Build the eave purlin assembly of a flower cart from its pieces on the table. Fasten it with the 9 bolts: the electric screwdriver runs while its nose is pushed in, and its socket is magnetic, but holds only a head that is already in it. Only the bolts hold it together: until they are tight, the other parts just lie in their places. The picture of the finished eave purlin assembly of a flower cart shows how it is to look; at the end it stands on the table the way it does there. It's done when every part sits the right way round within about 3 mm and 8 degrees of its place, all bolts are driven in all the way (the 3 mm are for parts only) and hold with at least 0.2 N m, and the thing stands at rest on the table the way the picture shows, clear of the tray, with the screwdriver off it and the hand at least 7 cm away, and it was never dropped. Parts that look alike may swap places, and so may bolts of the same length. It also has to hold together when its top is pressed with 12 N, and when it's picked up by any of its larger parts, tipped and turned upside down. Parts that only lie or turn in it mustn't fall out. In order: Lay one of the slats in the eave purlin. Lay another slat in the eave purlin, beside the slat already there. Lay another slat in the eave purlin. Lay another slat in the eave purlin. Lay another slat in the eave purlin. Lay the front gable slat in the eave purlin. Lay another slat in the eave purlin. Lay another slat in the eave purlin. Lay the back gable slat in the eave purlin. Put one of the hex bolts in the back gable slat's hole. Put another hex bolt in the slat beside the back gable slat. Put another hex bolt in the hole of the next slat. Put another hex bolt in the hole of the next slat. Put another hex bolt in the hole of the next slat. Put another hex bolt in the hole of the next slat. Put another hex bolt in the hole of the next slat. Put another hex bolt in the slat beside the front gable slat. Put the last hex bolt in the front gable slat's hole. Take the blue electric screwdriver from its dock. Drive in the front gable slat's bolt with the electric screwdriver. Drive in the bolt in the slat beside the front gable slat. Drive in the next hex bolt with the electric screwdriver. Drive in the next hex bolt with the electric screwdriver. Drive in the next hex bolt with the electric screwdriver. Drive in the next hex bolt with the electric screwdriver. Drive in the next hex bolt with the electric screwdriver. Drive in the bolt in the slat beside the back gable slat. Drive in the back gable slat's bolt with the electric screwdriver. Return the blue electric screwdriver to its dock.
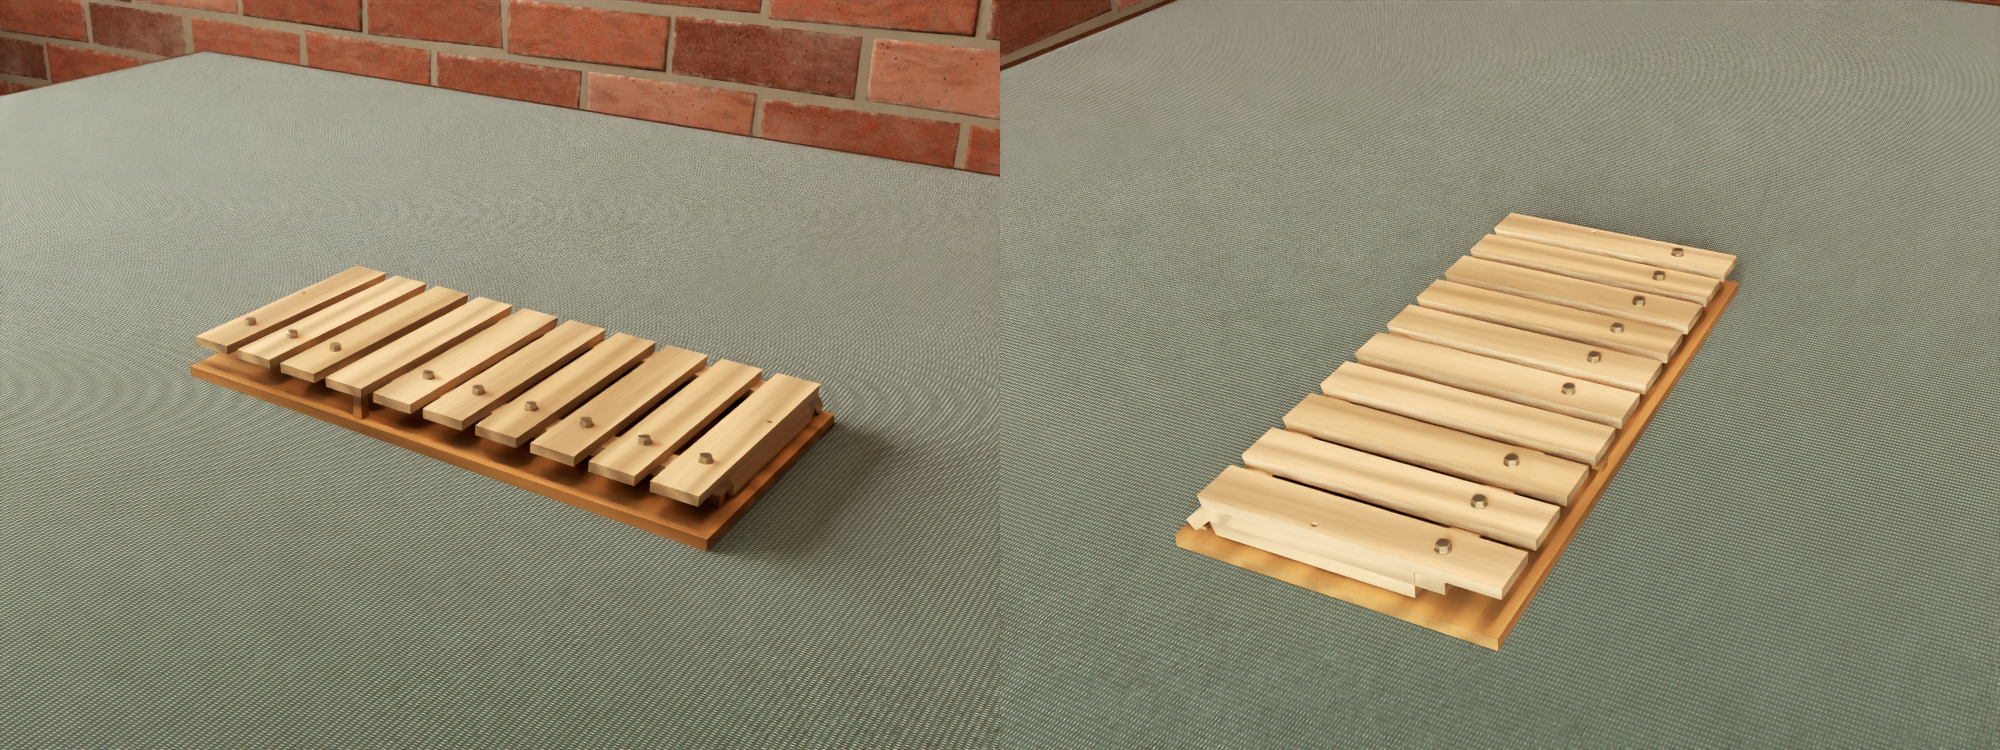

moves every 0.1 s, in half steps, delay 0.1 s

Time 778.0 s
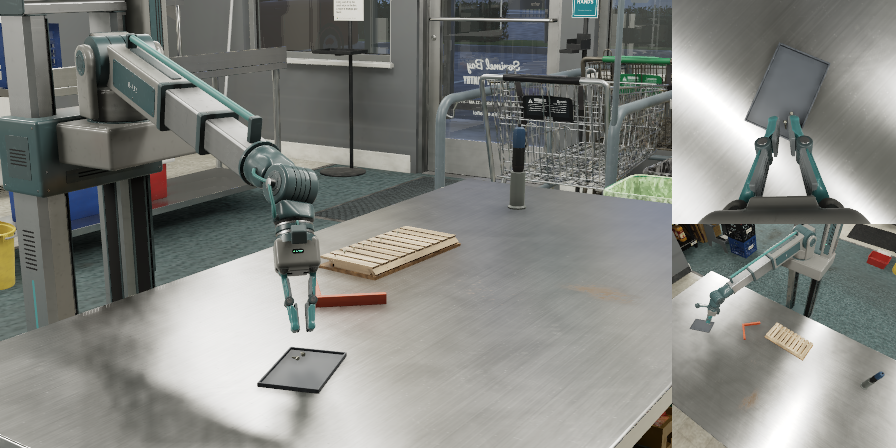C514 R483630600508586450401500484011e465575648

R503542486501502503500
R502546487502502501500
R499538493
R500530500
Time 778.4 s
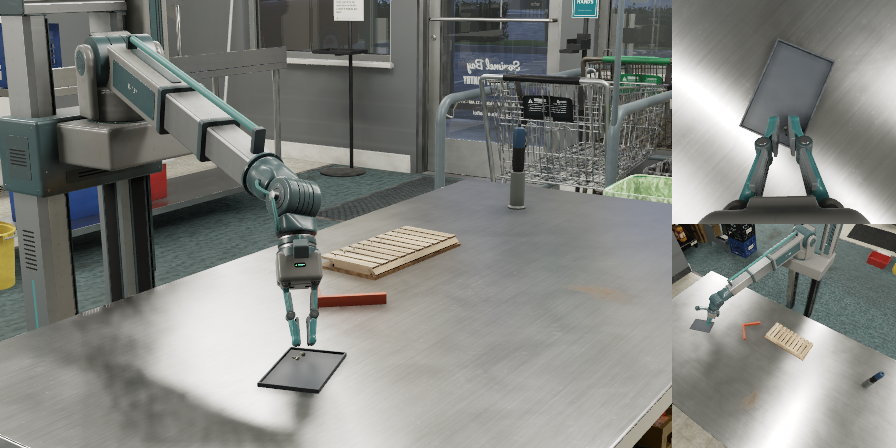C514 R483636598507587450401499485011e466580646

R501518503
hold
hold
R500500500500500500496
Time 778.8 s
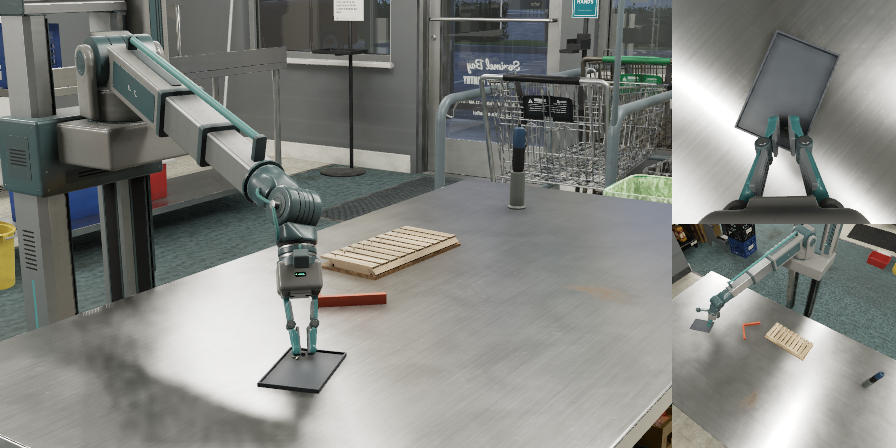C514 R483639598507587450401500486011e466583646

hold
hold
hold
R500502500500500500497
